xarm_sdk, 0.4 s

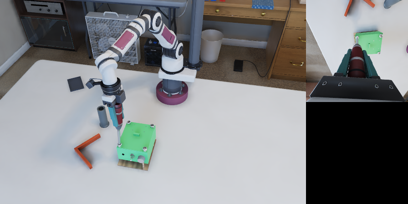R 465 -115 1016, 4 6 -100, -98 18 -3, 34. Camera 1150 214 1787, -71 -20 -68, -24 97 -3
arm.set_servo_cartesian([465.1, -115.2, 1015.9, -178.1, 3.9, -100.1])
arm.set_gripper_position(361)

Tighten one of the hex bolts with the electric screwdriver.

arm.set_servo_cartesian([465.0, -115.4, 1024.7, -178.1, 3.9, -100.1])
arm.set_gripper_position(255)
